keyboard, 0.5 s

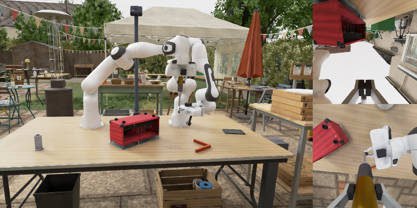R 159 124 1394, -1 100 3, 97 0 25, 34. L 168 327 1399, -88 5 -47, 47 0 -88, 2. Camera 1281, 0 19 98, 100 -2 0

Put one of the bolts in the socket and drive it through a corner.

R> a1 f6 s1 x10 L> z3
